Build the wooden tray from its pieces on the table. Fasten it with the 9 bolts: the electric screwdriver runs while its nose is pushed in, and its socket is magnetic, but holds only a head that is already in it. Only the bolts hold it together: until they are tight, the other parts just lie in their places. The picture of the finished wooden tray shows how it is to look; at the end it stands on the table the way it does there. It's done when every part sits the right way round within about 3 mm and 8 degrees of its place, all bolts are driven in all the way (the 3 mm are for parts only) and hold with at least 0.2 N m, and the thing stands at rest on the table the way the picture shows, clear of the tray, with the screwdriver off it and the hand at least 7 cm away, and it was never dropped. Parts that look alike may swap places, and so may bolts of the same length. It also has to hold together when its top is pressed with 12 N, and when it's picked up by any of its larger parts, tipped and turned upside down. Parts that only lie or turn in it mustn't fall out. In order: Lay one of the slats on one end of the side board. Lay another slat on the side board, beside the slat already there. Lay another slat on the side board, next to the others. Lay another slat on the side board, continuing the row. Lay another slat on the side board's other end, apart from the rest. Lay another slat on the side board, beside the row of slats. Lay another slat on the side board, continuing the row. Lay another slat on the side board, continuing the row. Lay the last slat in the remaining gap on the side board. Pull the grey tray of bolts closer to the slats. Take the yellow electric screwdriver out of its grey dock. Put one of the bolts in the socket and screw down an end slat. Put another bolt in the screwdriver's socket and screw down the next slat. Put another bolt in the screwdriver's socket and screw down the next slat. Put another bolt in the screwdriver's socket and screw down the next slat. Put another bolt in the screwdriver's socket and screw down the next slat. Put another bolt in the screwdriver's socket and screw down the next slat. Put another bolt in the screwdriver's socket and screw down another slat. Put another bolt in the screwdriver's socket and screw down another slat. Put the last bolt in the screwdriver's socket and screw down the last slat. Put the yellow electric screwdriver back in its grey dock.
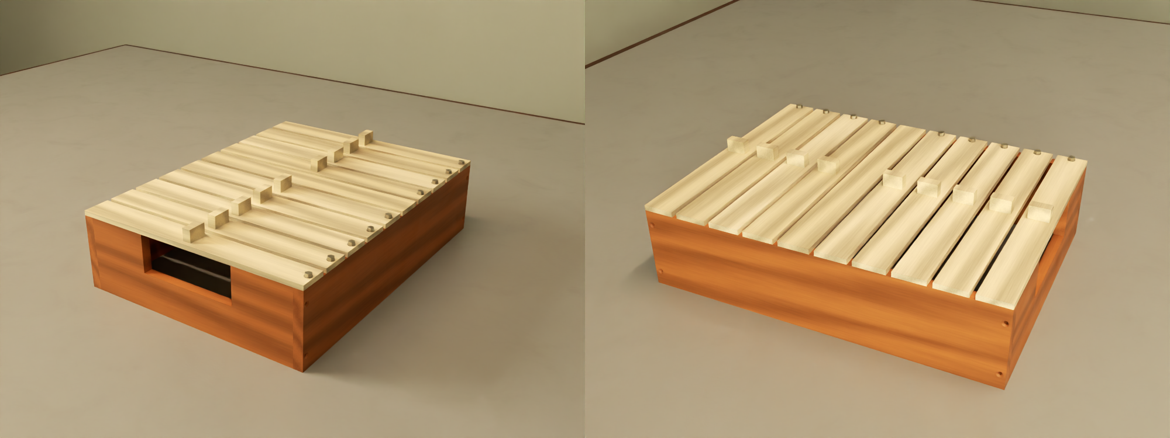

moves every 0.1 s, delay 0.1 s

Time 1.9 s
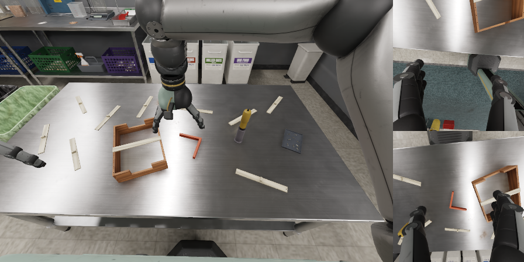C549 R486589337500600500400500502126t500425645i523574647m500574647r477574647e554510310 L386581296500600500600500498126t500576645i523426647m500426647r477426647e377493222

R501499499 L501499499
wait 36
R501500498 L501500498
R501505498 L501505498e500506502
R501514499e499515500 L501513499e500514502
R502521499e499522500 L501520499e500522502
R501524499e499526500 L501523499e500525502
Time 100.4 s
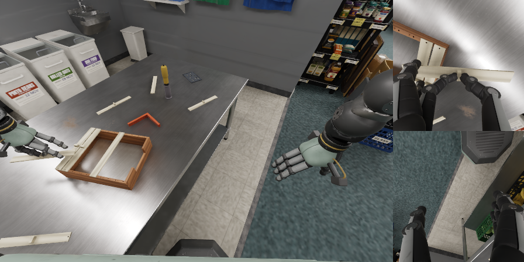C549 R583612307500600500400500502126t500425645i523574647m500574647r477574647e638526261 L350626334500600500400500502003t500512644i523422645m500492646r477422645e360542264

L530493513500546500500t500489495
L529493512500545500500
L531495511500545499500
L532498511500545499500e508490515
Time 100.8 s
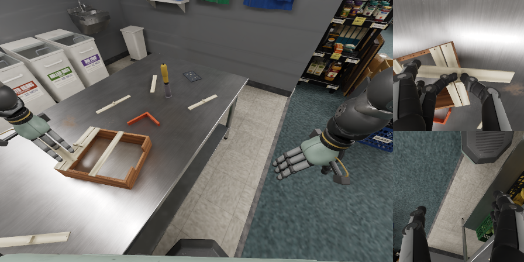C549 R583610307500600500400500502126t500425645i523574647m500574647r477574647e638525261 L362622340500600500424500565003t500512644i523422645m500492646r477422645e363537269

L531500512500545500500
L529502512500544500500
L526507510500542499500
L522509508501538499500
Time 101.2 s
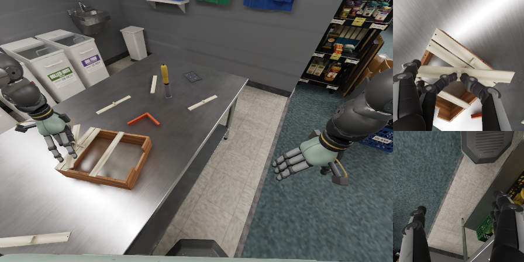C549 R583611307500600500400500502126t500425645i523574647m500574647r477574647e638526261 L375623345500600499481500598003t500512644i523422645m500492646r477422645e367534276

L515509504501528500500
L508507501500518500500
L503503500500508500500
hold
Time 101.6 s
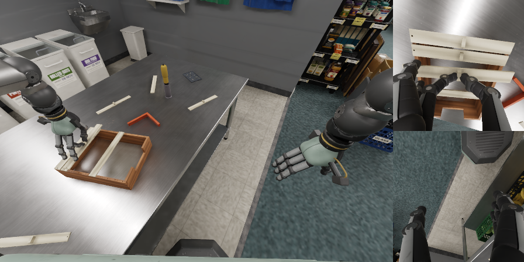C549 R583611307500600500400500502126t500425645i523574647m500574647r477574647e638526261 L381627347500600500518500598003t500512644i523422645m500492646r477422645e368535279

L500499499
hold
hold
L500499499500501500500
hold
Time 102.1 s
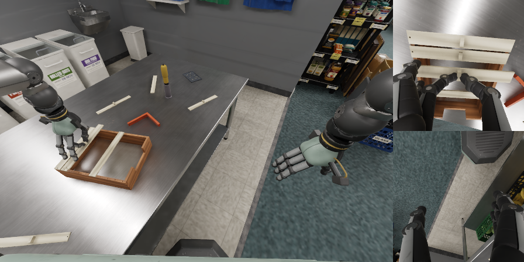C549 R583611307500600500400500502126t500425645i523574647m500574647r477574647e638526261 L381627348500600500519500598003t500512644i523422645m500492646r477422645e368535278

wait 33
Lt500488495
L501500499
L501506499e503499504
L500513499
L500515499500500500500
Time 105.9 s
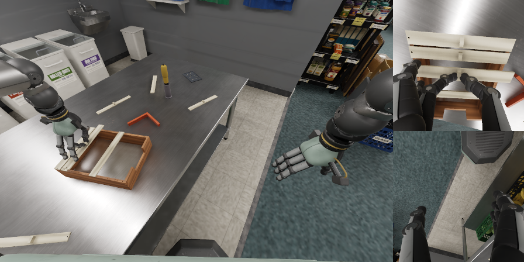C549 R583610307500600500400500502126t500425645i523574647m500574647r477574647e638526261 L381629348500600500519500598003t500512644i523422645m500492646r477422645e368534279

L500515499
L500510500
L500505499
L501501498
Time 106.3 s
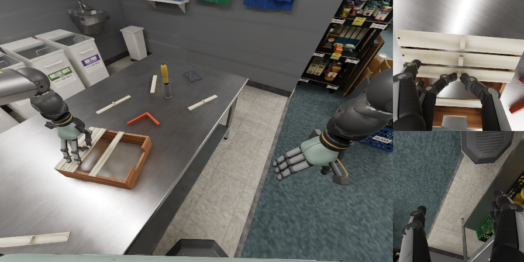C549 R583610307500600500400500502126t500425645i523574647m500574647r477574647e638526261 L381635348500600499519501598003t500512644i523422645m500492646r477422645e369536280

L501499497
L501499498
L501500499m500515493
L501500500t500489495
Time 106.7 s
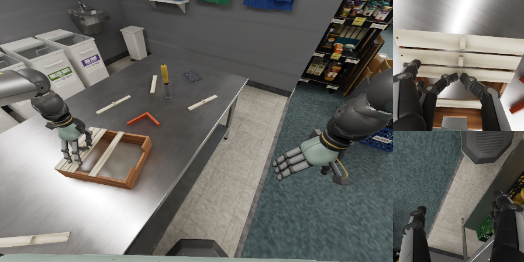C549 R583610307500600500400500502126t500425645i523574647m500574647r477574647e638526261 L381635347500600499519501598000t500511644i523422645m500494645r477422645e369536280

L501500501
L500500501
L499500500
L498500499
